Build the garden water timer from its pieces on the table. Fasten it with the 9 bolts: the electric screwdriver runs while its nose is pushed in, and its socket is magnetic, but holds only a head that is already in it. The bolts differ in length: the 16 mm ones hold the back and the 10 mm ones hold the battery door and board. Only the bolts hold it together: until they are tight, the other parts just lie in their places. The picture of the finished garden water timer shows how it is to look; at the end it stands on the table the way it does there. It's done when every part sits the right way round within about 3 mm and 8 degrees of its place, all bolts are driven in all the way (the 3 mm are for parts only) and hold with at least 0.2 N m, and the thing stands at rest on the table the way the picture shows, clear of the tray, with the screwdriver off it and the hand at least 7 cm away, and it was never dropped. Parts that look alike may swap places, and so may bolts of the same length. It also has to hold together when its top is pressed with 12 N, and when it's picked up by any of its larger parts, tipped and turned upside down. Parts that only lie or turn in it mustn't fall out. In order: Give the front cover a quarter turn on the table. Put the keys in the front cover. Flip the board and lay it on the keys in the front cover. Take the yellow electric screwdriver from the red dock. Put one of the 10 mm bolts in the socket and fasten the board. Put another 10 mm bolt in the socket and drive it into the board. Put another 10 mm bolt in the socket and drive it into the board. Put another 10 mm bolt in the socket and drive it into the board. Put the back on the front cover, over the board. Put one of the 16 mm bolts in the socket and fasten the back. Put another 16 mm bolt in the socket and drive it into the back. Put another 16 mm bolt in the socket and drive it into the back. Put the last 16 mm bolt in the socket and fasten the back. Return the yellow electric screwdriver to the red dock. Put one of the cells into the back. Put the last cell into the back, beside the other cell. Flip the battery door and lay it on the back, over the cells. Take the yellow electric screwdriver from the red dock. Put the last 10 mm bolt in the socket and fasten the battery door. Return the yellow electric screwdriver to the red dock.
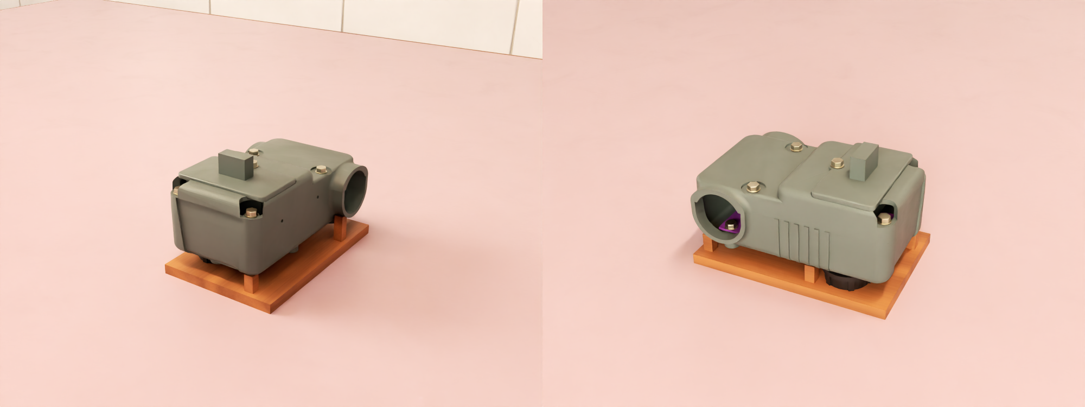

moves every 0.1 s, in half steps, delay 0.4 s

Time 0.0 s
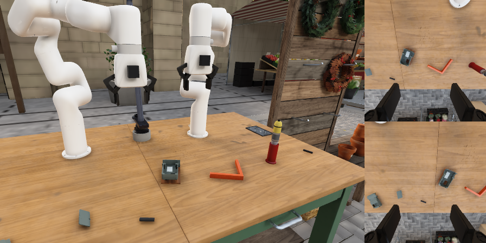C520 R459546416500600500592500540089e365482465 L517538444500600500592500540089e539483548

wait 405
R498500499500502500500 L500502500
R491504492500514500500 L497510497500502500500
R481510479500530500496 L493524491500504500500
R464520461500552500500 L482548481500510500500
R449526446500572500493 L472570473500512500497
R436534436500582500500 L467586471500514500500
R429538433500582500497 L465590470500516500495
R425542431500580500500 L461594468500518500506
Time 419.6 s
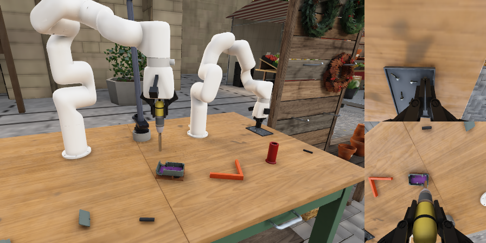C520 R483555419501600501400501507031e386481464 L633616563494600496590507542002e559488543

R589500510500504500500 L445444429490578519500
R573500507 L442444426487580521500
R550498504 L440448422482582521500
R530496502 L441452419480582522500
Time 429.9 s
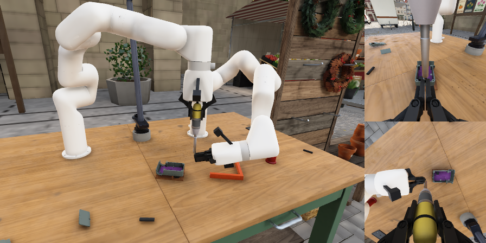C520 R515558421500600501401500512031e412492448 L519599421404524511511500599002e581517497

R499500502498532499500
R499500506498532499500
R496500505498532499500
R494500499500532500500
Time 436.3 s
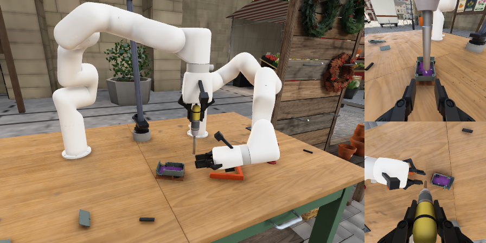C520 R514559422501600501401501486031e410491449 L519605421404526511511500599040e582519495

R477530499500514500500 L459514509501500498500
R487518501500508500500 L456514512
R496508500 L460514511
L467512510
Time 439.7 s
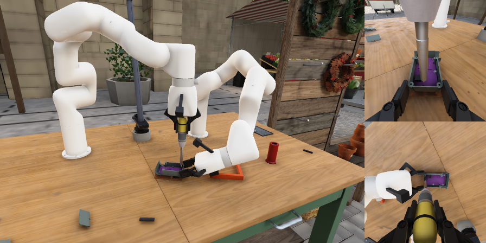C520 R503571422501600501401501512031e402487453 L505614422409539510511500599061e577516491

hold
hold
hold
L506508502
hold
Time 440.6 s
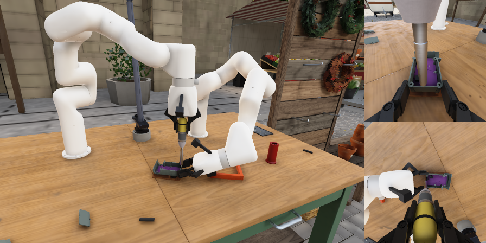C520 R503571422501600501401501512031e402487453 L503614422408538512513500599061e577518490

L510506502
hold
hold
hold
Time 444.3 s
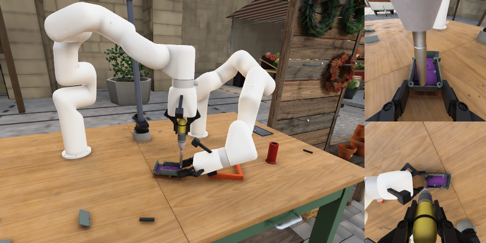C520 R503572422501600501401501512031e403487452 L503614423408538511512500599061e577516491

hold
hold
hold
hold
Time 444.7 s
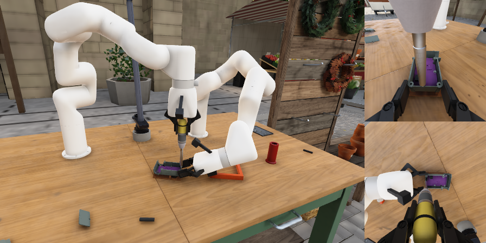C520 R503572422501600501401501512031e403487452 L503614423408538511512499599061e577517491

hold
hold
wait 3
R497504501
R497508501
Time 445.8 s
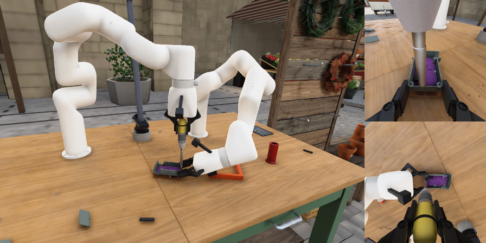C520 R503572422501600501401501512031e403487452 L503614423408538511512500599061e577516491

L502500501
hold
hold
hold
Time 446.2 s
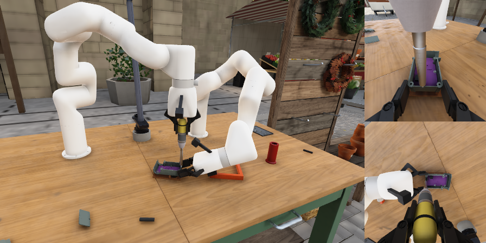C520 R503572422501600501401501512031e403487452 L503614423408538511512500599061e577517491

hold
hold
R497500501
R496500500
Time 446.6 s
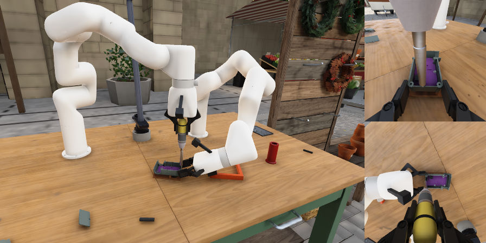C520 R503572422501600501401501512031e403487452 L503614423408538511512500599061e577516491

R496498498
R500494500
R502490501
R504490502
hold
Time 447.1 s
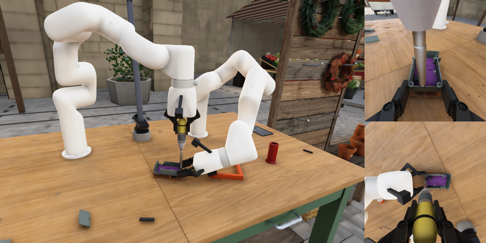C520 R502572422501600501401501511031e402486453 L503614423408538511512500599061e577516491

hold
hold
hold
hold
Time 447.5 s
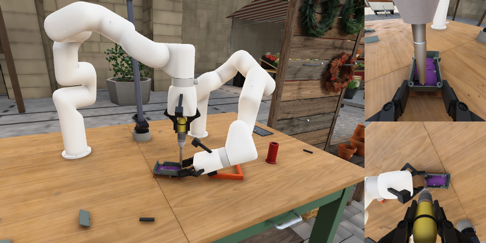C520 R502571422501600501401501512031e402486453 L503614423408538511512500599061e577516491

hold
L500500500
hold
hold
hold
hold
L500500500
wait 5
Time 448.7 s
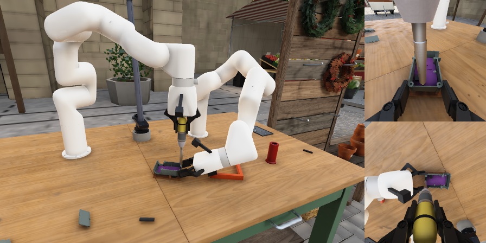C520 R503571422501600501401501512031e402486453 L503614423408538511512500599061e577517491

hold
hold
hold
hold
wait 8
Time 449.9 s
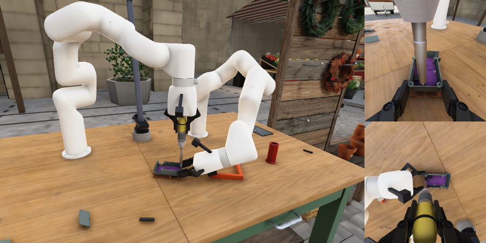C520 R503571422501600501401501512031e402486453 L503614423408538511512500599061e577517491

hold
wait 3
R498500499
R496504498
R496508500
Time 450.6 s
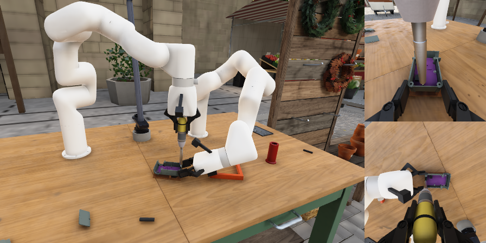C520 R503571422501600501401501512031e402486453 L503614423408538511512500599061e577517491

R497508501
R497508503
R495508502
R494508499
R496508498
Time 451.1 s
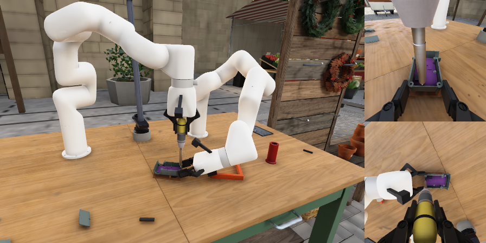C520 R502572422501600501401501512031e402486453 L503614423408538511512500599061e577517491

R496510500
R495510502
R497508501
R500508500
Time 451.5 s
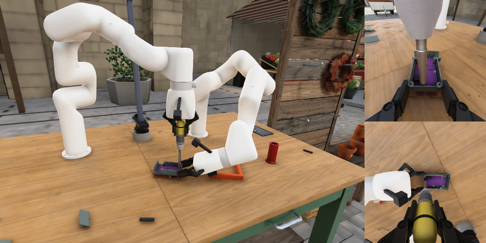C520 R501574422501600501401501511031e402486453 L503614423408538511512500599061e577517491

R500510500
R500510500
R501508498
R500508500
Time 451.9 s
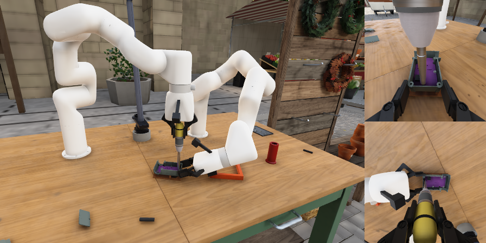C520 R500576422501600501401501512031e401486453 L503614423408538511512500599061e577517491

R500498500
hold
hold
hold
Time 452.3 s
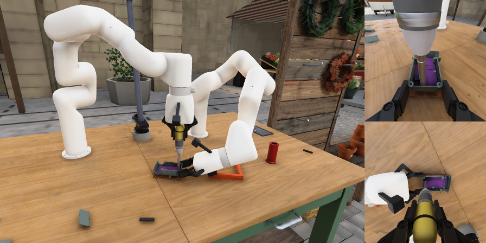C520 R500578422501600501401501512031e402486453 L503614423408538511512499599061e577517491

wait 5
R500500500
R498502499
R498506499
R498508499
R498510499
R498510499
hold
hold
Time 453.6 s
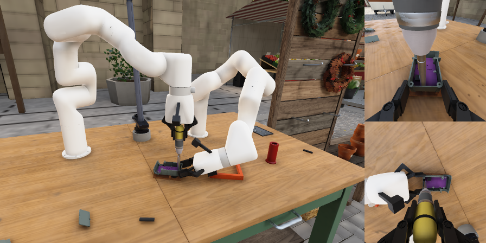C520 R500578422501600501401501511031e402486453 L503614423408538511512500599061e577517491

hold
hold
hold
hold
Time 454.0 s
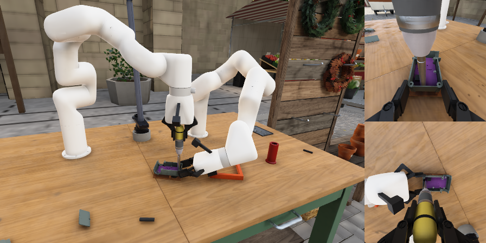C520 R500578422501600501401501511031e402486452 L503614423408538511512500599061e577517491

hold
R498510499
hold
R500510500
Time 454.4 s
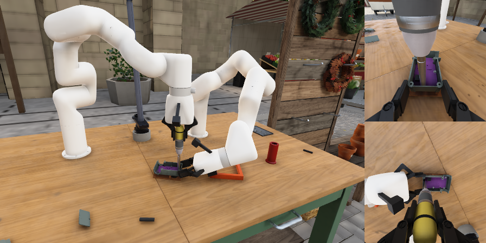C520 R500578422501600501401501511031e402486452 L503614423408538511512500599061e577517491

hold
hold
hold
R499508502
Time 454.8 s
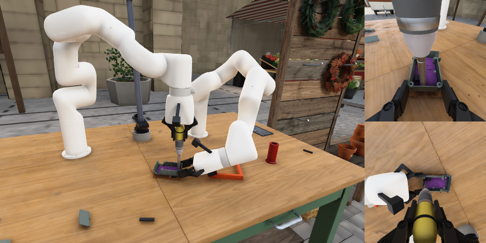C520 R500579422501600501401501511031e402487452 L503614423408538511512500599061e577517491

hold
hold
R497508501
hold
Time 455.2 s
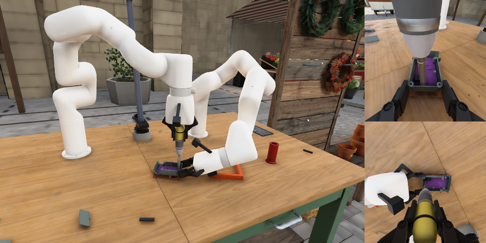C520 R501579422500600501401500512031e403487452 L503614423408538511512500599061e577517491

R499510502
hold
hold
hold
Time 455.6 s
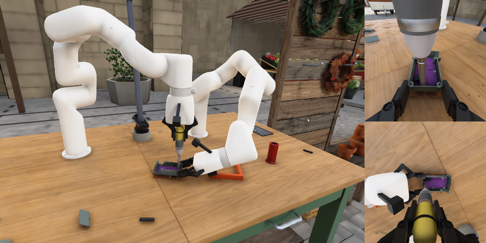C520 R500579422501600501401501512031e402487452 L503614423408538511512500599061e577517491

hold
hold
hold
hold
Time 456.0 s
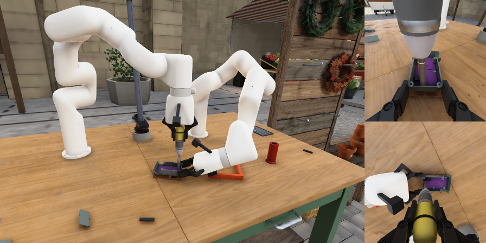C520 R501579422500600501401500512031e403487452 L503614423408538511512500599061e577517491

R498508499
hold
hold
R499508502
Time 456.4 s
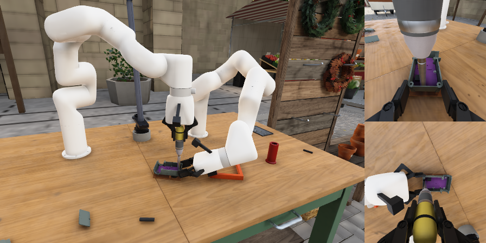C520 R501579422500600501401500512031e403487452 L503614423408538511512500599061e577517491

hold
hold
hold
hold
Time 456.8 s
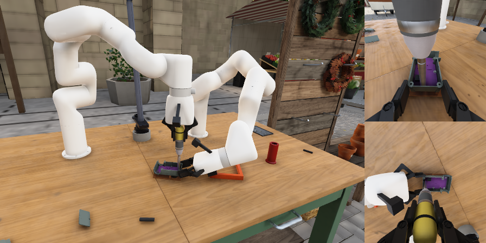C520 R501579422501600501401501512031e403487452 L503614423408538511512500599061e577517491

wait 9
R497510501
R497512501
hold
R498510499
hold
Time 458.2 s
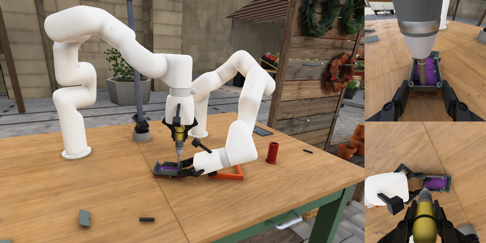C520 R501579422501600501401501512031e403487452 L503614423408538511512500599061e577517491

R498512499
hold
hold
hold
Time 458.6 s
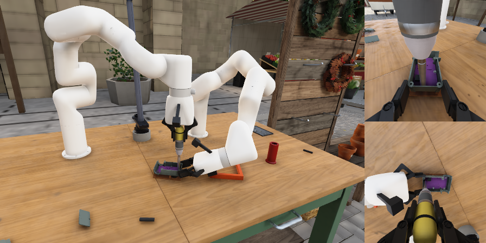C520 R500579422501600501401501511031e402487452 L503614423408538511512500599061e577517491

R499510502
hold
hold
R498512499
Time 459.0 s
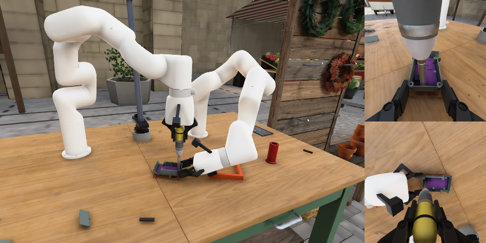C520 R500580422501600501401501512031e403487452 L503614423408538511512500599061e577517491

hold
hold
hold
hold
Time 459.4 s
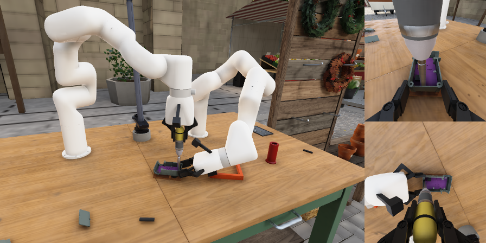C520 R501580422501600501401501512031e403487452 L503614423408538511512500599061e577517491

hold
R500510500
hold
hold
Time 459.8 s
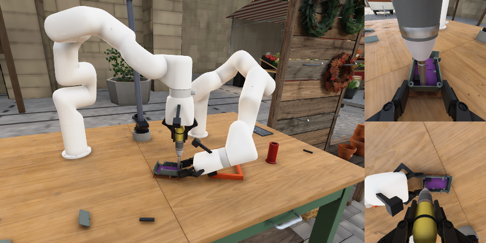C520 R501580422501600501401501511031e403487452 L503614423408538512512500599061e577517491

hold
hold
hold
hold
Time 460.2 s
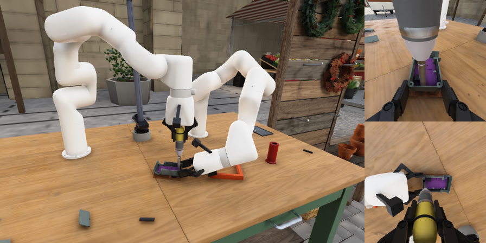C520 R501580422500600501401500511031e403487452 L503614423408538511512500599061e577517491

hold
hold
hold
hold
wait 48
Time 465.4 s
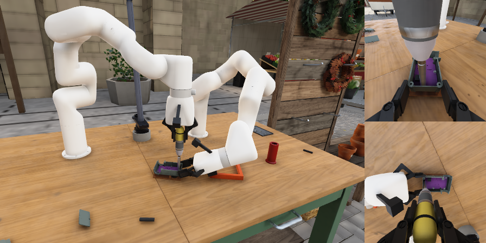C520 R501580422500600501401500512031e403487452 L503614423408538511512500599061e577517491

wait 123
R498508499498498499500
R500502500498492499500
R500496500498492499500
R499488502
R501478503501498498500
R503464499
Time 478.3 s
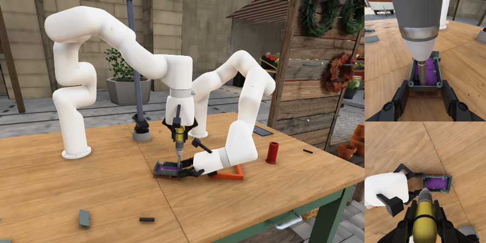C520 R501580422501600501401500511031e403487452 L504614423408538511512500599061e577517491

R503448497 L503502499500500500517
R497442497 L501500498500500500500
R496432500499504502500
R495420502500512500500
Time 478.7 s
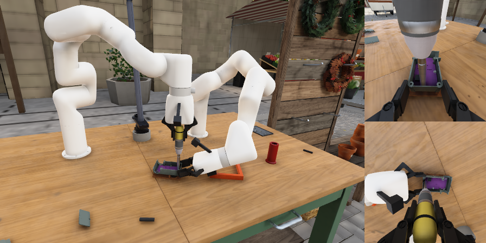C520 R500578422500600501400500507031e402486453 L503614423408538511512500599061e577517491

R496430505500530500500
R497452501500558500500
R502478501501578503500 L502496501
R504490500501586503500 L504482500
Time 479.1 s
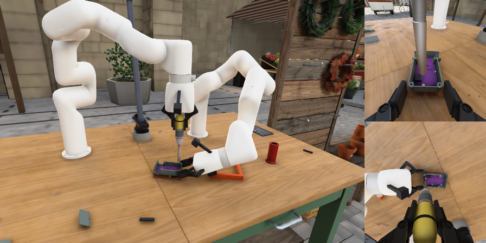C520 R500566422501600501400501508031e399485455 L503614423408538511512500599072e577517491

R508494501500586500500 L516472498
R508496501498584499500 L535472495499502497500
R506496501500582500500 L546464494499500502495
R507494503500580500500 L537440494500496511500
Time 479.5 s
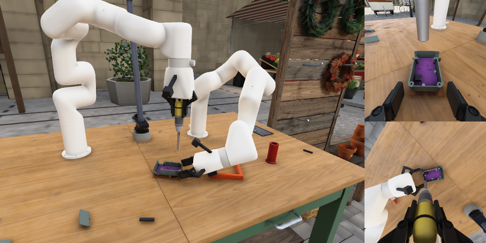C520 R500555422501600500411501545031e398484456 L503614423408538511512500599078e577516491

R506496501500570500500 L524416499500492520490
R506498502500550500500 L514400504501490524500
R504498502500530500500 L511392505501488529493
L509388504502488531500
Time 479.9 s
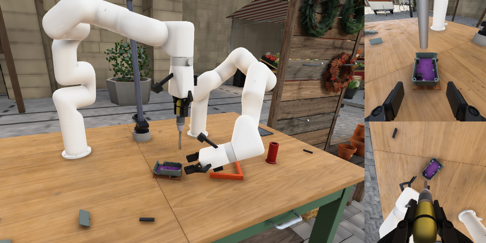C520 R501554423501600500454501589031e399485456 L510607422408538511512500599077e577513495

L512396503503488529494
L511402500501488529500
L511418500501490524500
L509440504501494518500
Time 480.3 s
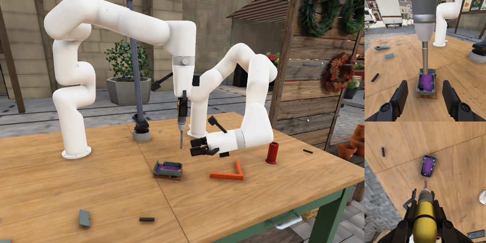C520 R503554423500600499492501600031e400485456 L514587422403523504504501600061e578507504

L505464504502496512500
hold
L499496502499500502503
hold
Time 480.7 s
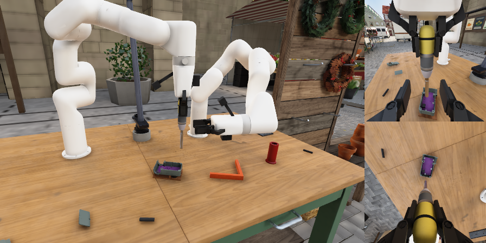C520 R503554423500600499493501600031e400485456 L516567423400505495495501600055e577503513

L500500500
L501502498499500502495
hold
L500500500
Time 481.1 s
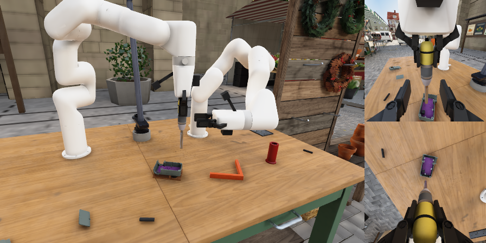C520 R503554423500600499493501600031e400485456 L517562423400500494494500600055e577501515

hold
hold
hold
hold
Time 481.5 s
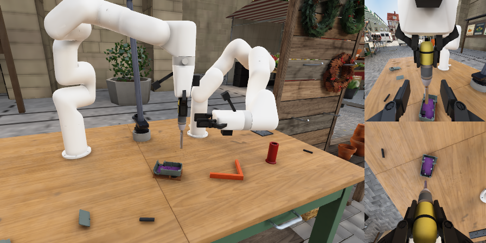C520 R503554423500600499493501600031e400485456 L517562423400500494494500600054e578502515

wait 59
L497500501500500500503
L487502501
L473506502503500499496
L457508504
L452506501
L449504498
L457502495
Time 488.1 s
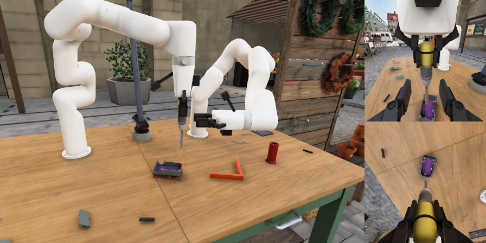C520 R502554423500600499493501600031e400485456 L516562423400500493493501600055e577502515

L468502497
L479502498
hold
hold
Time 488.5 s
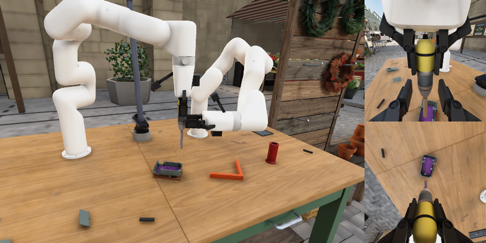C520 R503554423500600499493501600031e400485456 L506563423400500494494499600050e575501513

hold
L500500500500498500460
L500500500500500500460
L500500500500500500460
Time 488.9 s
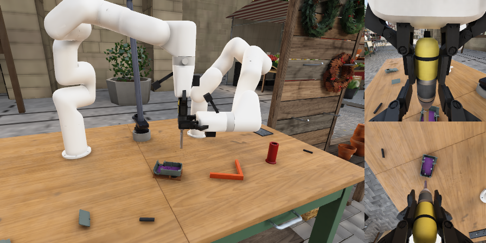C520 R503554423500600499493501600031e400485456 L501564423400500494494499600050e575501512

hold
L500500500500500500460
L500498500500500500466
hold
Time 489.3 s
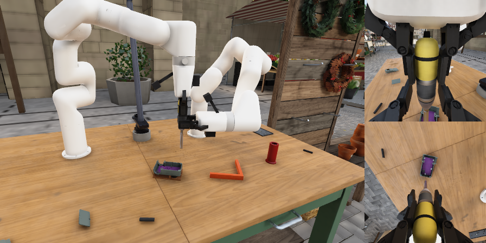C520 R502554423500600499493501600031e400485456 L501564422400500494494499600047e575500512

hold
hold
hold
hold
